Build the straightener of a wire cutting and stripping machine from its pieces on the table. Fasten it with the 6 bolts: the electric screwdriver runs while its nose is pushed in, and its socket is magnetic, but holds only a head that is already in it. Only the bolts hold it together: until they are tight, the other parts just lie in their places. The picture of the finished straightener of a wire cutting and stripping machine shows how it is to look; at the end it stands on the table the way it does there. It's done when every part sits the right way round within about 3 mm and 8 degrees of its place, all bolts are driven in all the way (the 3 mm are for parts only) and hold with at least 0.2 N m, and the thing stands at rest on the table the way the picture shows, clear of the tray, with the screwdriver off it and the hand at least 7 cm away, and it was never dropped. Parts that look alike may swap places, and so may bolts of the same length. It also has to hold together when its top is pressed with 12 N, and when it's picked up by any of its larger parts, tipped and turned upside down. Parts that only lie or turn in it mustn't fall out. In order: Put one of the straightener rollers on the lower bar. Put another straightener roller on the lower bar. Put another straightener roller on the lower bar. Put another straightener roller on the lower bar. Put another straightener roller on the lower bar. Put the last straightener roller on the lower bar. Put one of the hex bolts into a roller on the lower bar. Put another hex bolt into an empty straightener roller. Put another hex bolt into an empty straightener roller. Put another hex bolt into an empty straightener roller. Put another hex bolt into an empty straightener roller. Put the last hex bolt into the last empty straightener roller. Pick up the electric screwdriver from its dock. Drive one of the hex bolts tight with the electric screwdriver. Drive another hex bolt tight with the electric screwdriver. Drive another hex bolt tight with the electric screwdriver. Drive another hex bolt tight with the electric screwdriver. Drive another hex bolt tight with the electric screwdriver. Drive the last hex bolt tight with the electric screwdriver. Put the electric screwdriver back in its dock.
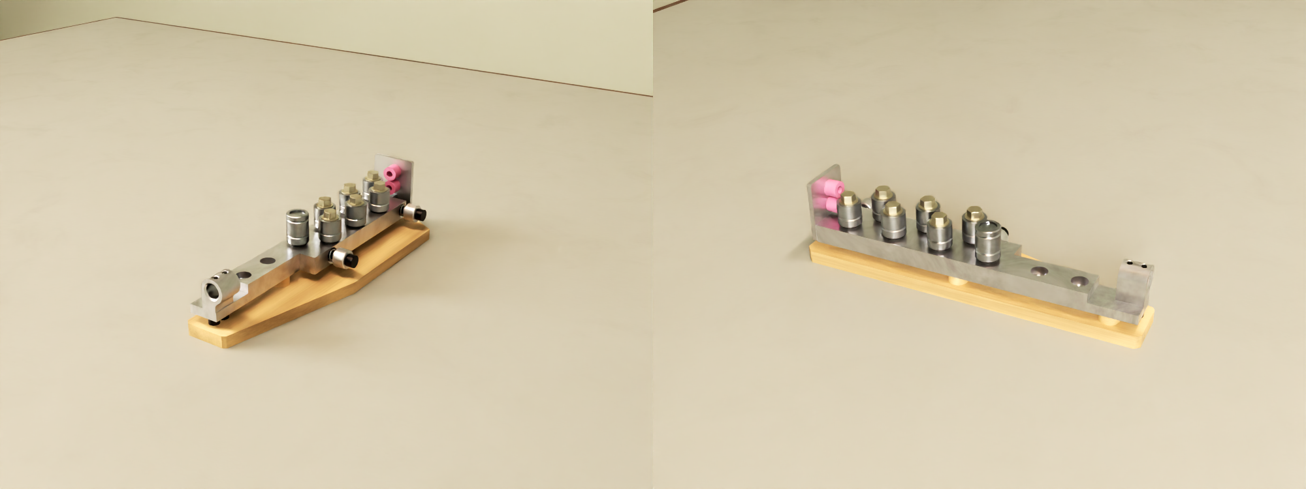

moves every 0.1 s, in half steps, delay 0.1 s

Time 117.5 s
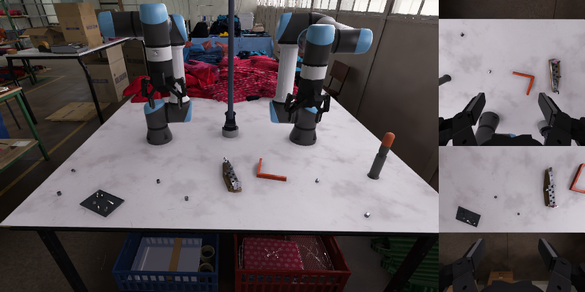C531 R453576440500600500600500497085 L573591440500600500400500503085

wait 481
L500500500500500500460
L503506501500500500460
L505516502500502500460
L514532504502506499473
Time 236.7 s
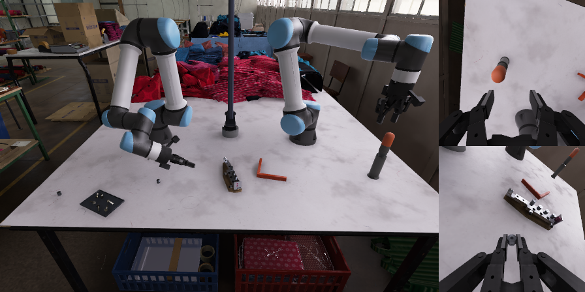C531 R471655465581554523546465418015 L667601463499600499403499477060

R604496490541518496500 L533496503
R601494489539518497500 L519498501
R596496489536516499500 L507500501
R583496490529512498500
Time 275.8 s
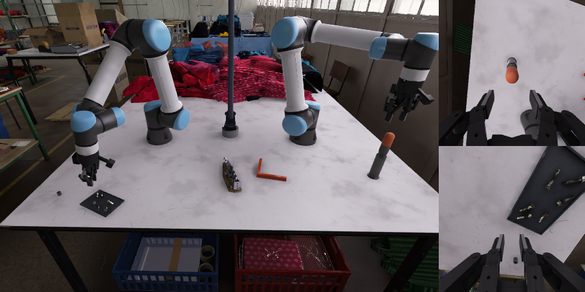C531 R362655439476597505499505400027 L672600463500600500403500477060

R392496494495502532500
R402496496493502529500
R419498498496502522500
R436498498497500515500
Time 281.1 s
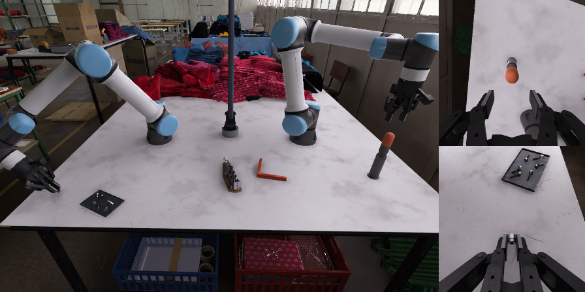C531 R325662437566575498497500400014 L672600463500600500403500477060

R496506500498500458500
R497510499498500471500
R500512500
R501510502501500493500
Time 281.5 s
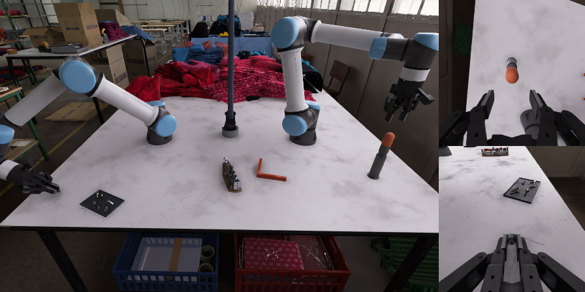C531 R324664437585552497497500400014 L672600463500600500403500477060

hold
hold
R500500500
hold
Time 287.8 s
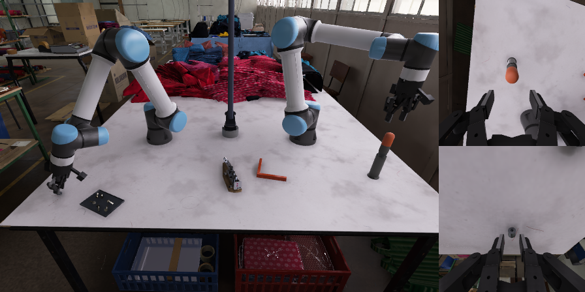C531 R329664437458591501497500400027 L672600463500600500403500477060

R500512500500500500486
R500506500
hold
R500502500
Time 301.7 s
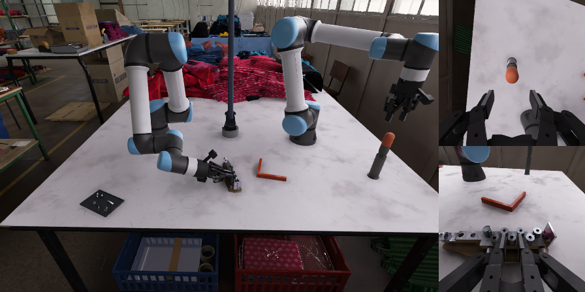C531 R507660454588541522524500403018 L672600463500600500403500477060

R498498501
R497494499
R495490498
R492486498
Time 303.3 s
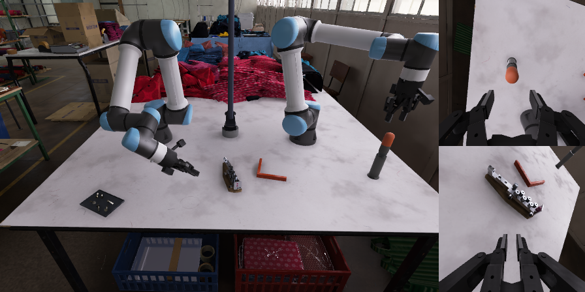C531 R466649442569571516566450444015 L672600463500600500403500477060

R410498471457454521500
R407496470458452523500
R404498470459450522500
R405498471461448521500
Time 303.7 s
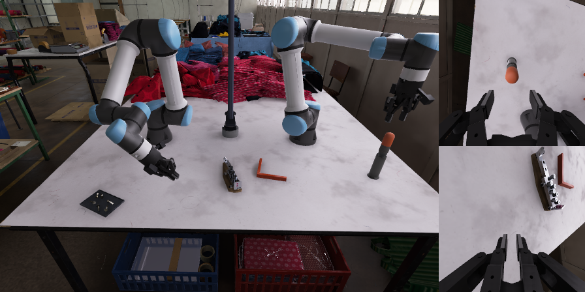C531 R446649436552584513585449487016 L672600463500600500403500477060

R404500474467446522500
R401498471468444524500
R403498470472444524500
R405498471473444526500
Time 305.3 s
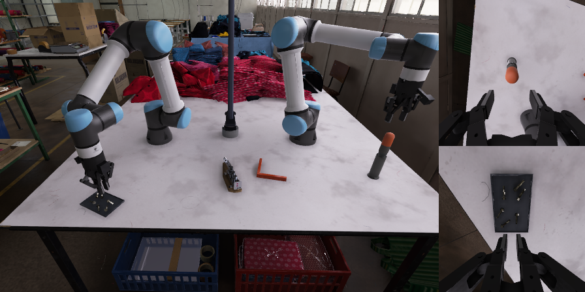C531 R388647419500600500545500589015 L672600463500600500403500477060

hold
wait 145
R499504503499500498500
R498510505497500495500
R491522509494500489500
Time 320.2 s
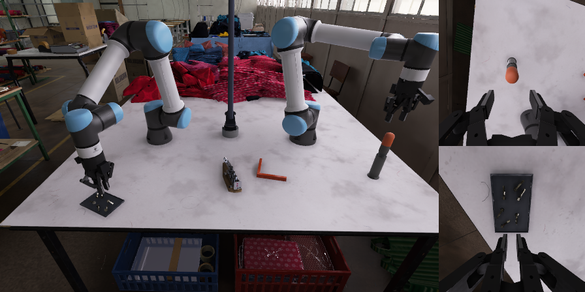C531 R388648419501600500545500589015 L672600463500600500403500477060

R485534515491500482500
R483538518489498479500
R484538520489498479500
R488530516492500484500
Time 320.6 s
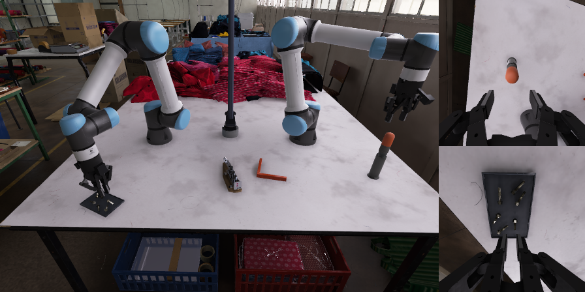C531 R385655423515599492544500590015 L672600463500600500403500477060

R490520512495500491500
R494508506498500496500
R499504503499500498500
hold
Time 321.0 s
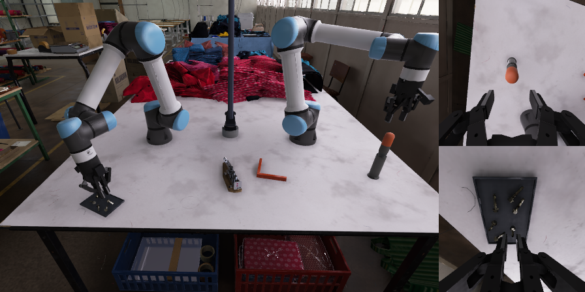C531 R383658424520598490544500590015 L672600463500600500403500477060

hold
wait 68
R500506500
R500514500
R501524502
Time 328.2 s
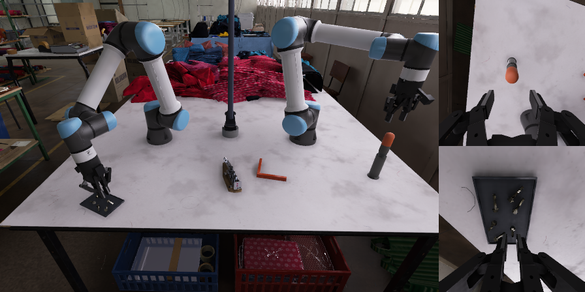C531 R383659424520598490544500590015 L672600463500600500403500477060

R499528503501498502500
R498526501
R500518500
R502514499
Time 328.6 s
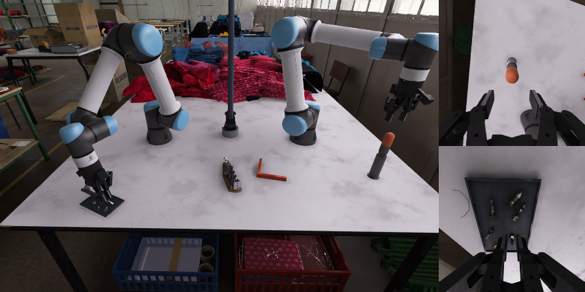C531 R383664425519598491543500590015 L672600463500600500403500477060

R502510499500502500494
R500506500
hold
hold
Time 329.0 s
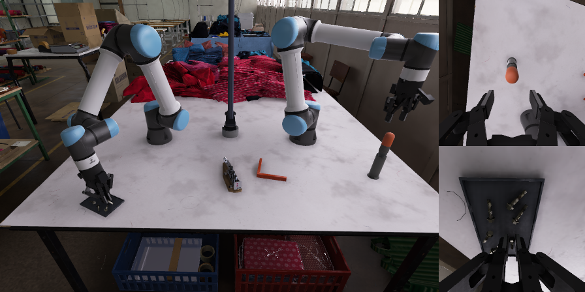C531 R383666425519598490544500590011 L672600463500600500403500477060

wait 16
R500500500
R500492500
R500484500
R501478497
R509474500498498501500
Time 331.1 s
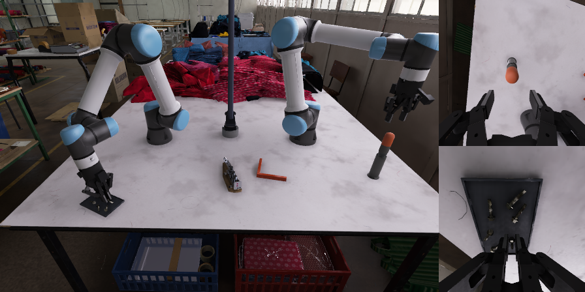C531 R383665425519598491544500590011 L672600463500600500403500477060

R529468503494494506500
R551466507488488511500
R576468511482480517500
R593472514477472521500
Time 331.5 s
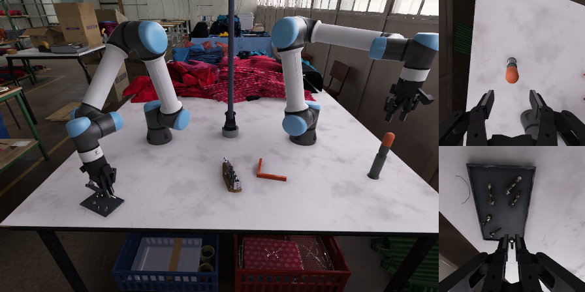C531 R391657426514598485538509592011 L672600463500600500403500477060

R599480515475470525500
R603486515476472527500
R606488516476472527500
R607488518478472527500
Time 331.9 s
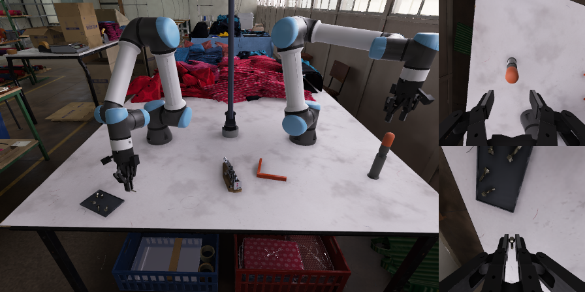C531 R413653429500595469514530594011 L672600463500600500403500477060

R605486519480472531500
R601486519480474531500
R601490519481474533500
R598496518484474534500
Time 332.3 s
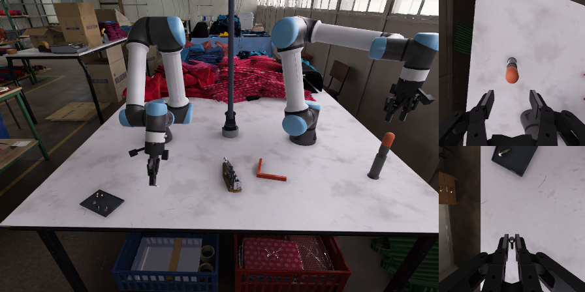C531 R433650432488589456489543590011 L672600463500600500403500477060

R602498516485474535500
R601498514486478537500
R600500512487478539500
R598498513489478538500
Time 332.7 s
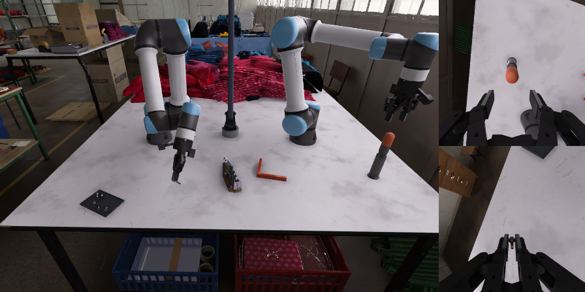C531 R455649436475578443461546580011 L672600463500600500403500477060

R600496512489480540500
R600494512490482541500
R602496513491484543500
R603498515491484543500
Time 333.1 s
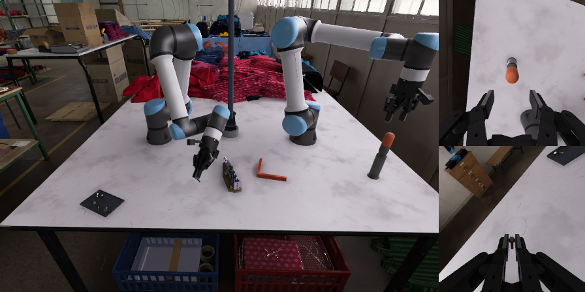C531 R477648439463564433437536569011 L672600463500600500403500477060

R602500518493486542500
R601500519493488542500
R595502517495490541500
R583506515497492536500
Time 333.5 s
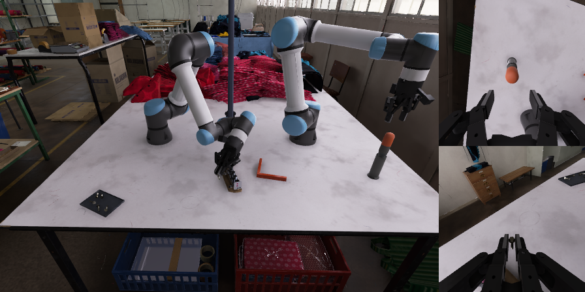C531 R502647443451544425421514560011 L672600463500600500403500477060

R570504512498494526500
R552502508499496514500
R535502506
R521502505
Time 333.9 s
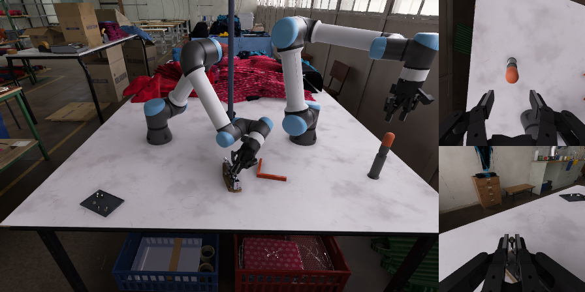C531 R515648445447534423418501557011 L672600463500600500403500477060

hold
hold
hold
hold
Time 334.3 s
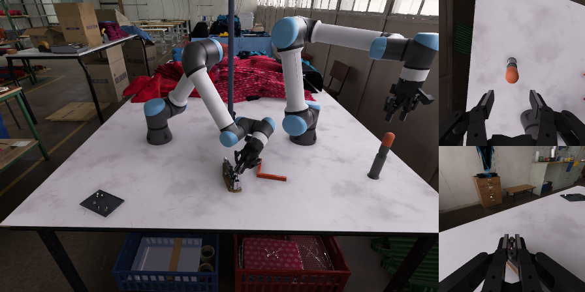C531 R517648446447534422418501557011 L672600463500600500403500477060

hold
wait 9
R501504502
R504508503
R503510501
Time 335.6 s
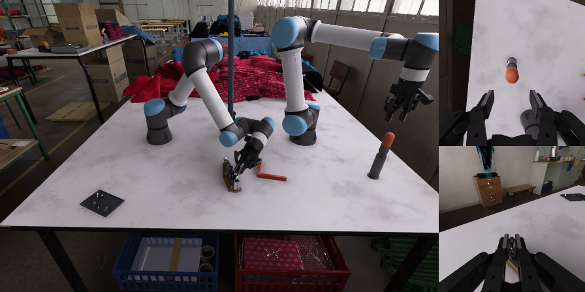C531 R517649446447534422418501557011 L672600463500600500403500477060

R502512499
R500512500
R501508502
R500504500
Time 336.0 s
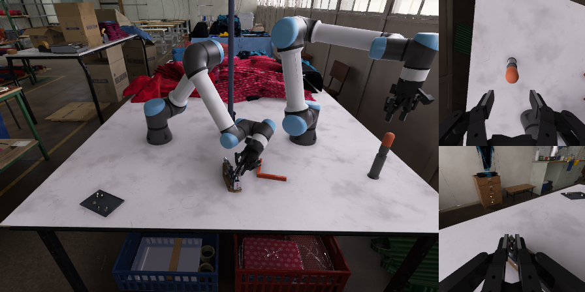C531 R518651446447534422418501557011 L672600463500600500403500477060

R500504500
R500504500
hold
R500502500
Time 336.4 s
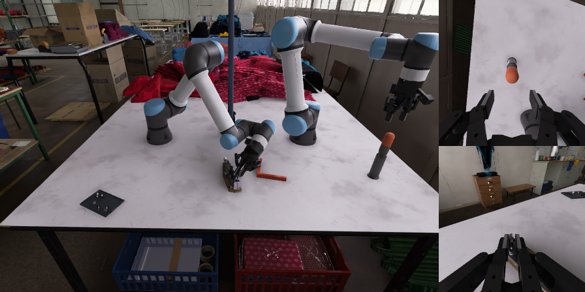C531 R518652446447534422418501557011 L672600463500600500403500477060

R500502500
R500504500
R500504500
R500504500
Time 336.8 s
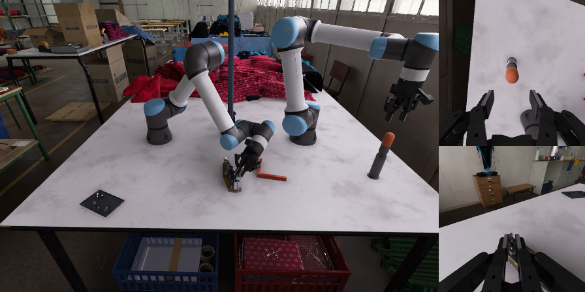C531 R518653446447534422418501557011 L672600463500600500403500477060

R500506500
R500508500
R500510500
R501510502
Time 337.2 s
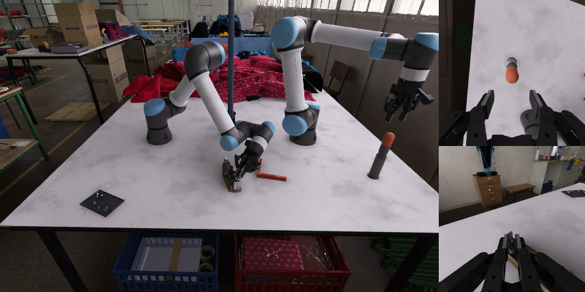C531 R518654446447534422418501557011 L672600463500600500403500477060

R501510502
R500508500
R500506500
R500504500
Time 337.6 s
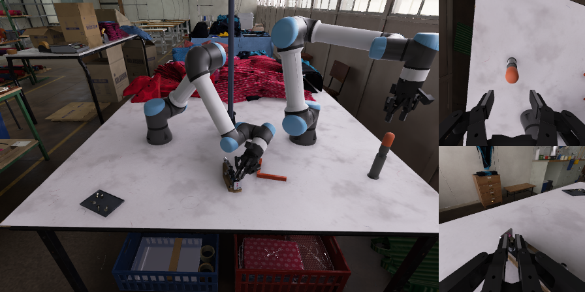C531 R518656446447534422418501557011 L672600463500600500403500477060

hold
hold
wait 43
R500500500501500502505
R500500500501500502504
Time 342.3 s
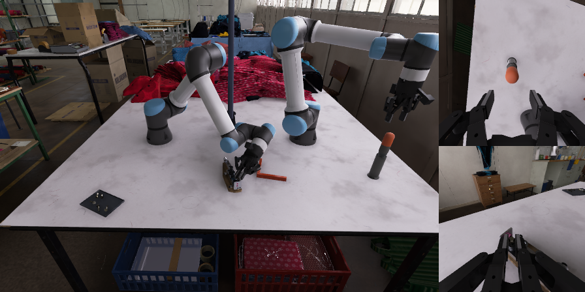C531 R518656446447534422418501557011 L672600463500600500403500477060

hold
R499496503
R499492503
R502488504
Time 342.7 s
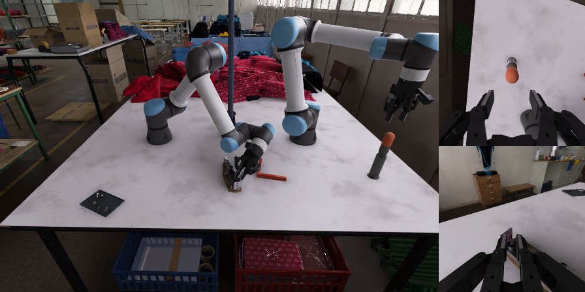C531 R518656447447534422418500557015 L672600463500600500403500477060

R506486506
R507482510499500498500
R506480511
R493480508497502495500
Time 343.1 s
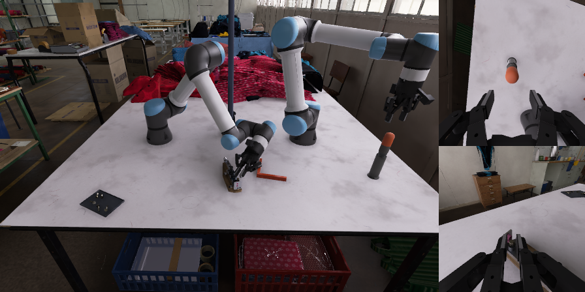C531 R519653448447534422418501557015 L672600463500600500403500477060

R472482503495506487500
R456488499492512472500
R447496494487518459500
R443502492483524452500
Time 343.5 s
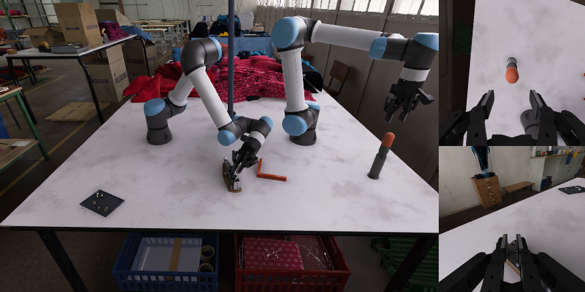C531 R514649449448537423421512560015 L672600463500600500403500477060

R442502488481528447500
R442502490481530447500
R442502493482530449500
R440502494483532448500
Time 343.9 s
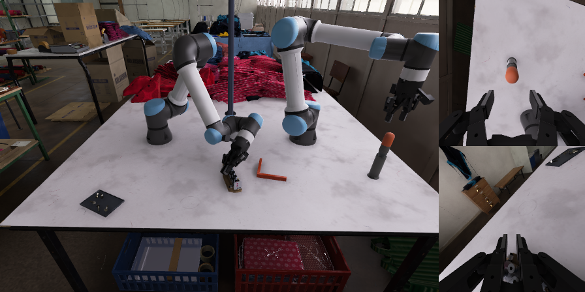C531 R500650447450548428449551569015 L672600463500600500403500477060

R440502494483534448500
R442502493482536449500
R444502493483538450500
R445502491486538453500
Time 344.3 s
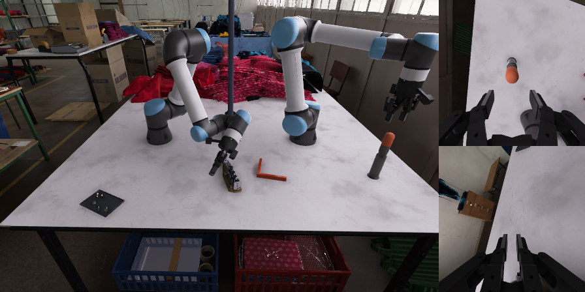C531 R487650445453557433492573568015 L672600463500600500403500477060

R444502489486540453500
R442504488486542453500
R442504488486542453500
R442506490485544456500
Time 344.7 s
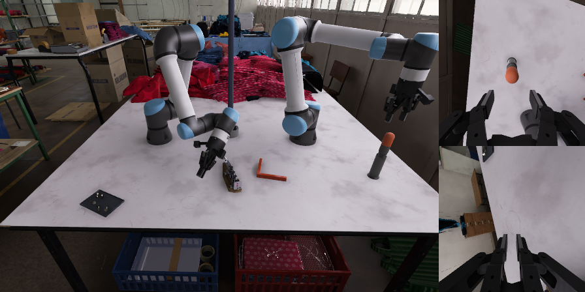C531 R476651443455566439533575557015 L672600463500600500403500477060

R444506493486546457500
R445506495489546458500
R443506494489546458500
R443506492488548461500
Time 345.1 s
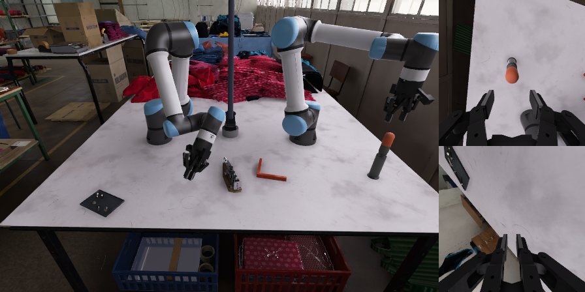C531 R462652441460575447575560528015 L672600463500600500403500477060

R442506490491550462500
R445506491492550464500
R443504492490552464500
R443502492491552466500
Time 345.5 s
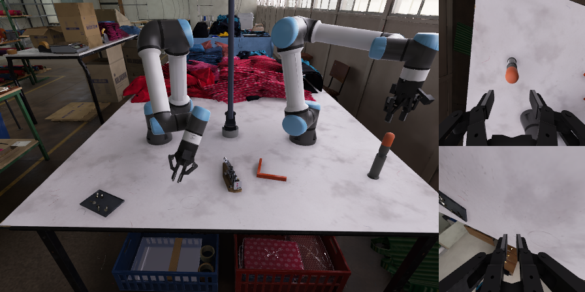C531 R451654440464581455592539496015 L672600463500600500403500477060

R442504490493554465500
R442504490494554467500
R442504490495556469500
R444504489494556472500
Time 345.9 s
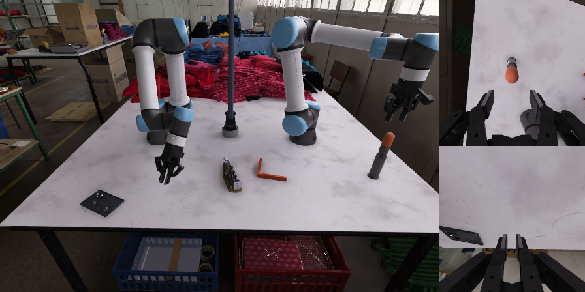C531 R437655437470588464587510452015 L672600463500600500403500477060

R443504487495556473500
R442504488497558472500
R443502492498558474500
R443502492498558476500
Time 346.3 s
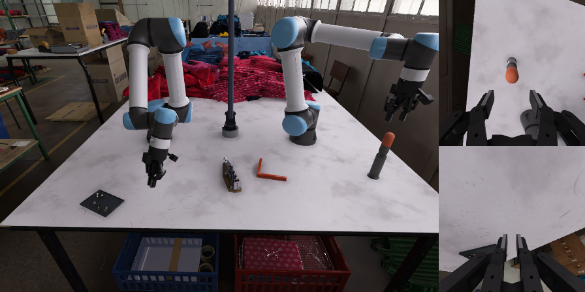C531 R426656435474593472563494423015 L672600463500600500403500477060

R442504493499560478500
R443502492500560479500
R444500489500560482500
R444500489500560484500
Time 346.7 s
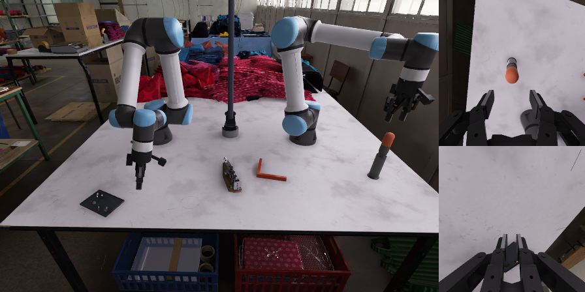C531 R414656434481596482522486403015 L672600463500600500403500477060

R441500491503562485500
R440500494503564485500
R443502494504562486500
R442504493505562488500
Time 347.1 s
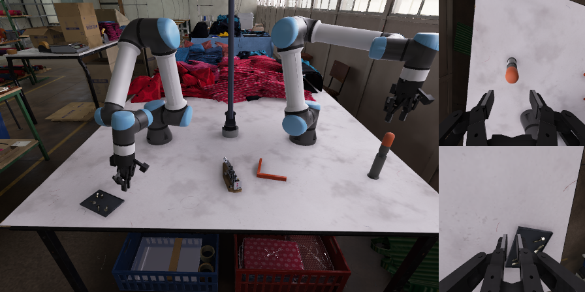C531 R401656432486599491474487404015 L672600463500600500403500477060

R442502490506560490500
R445502491507558492500
R448502492508556494500
R448504492507548496500
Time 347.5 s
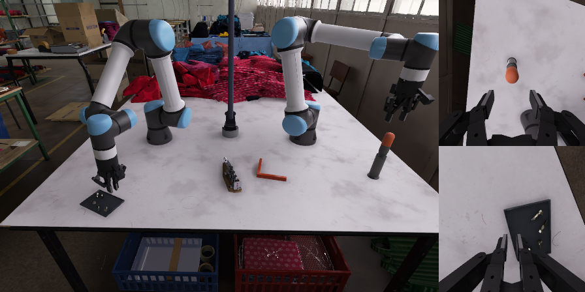C531 R389657430492600500433495426015 L672600463500600500403500477060

R450504491505536497500
R458506493504522498500
R471502497502510499500
R486502499
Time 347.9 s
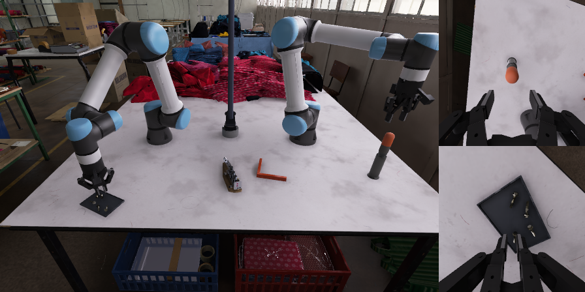C531 R377658428497600506414500448015 L672600463500600500403500477060

R495500498
hold
hold
R500500500
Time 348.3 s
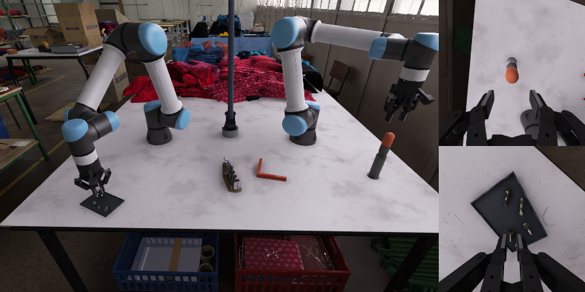C531 R376658428497600506414500449015 L672600463500600500403500477060

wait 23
R501506502
R501514502501500502500
R501522502
R501528502501500502500
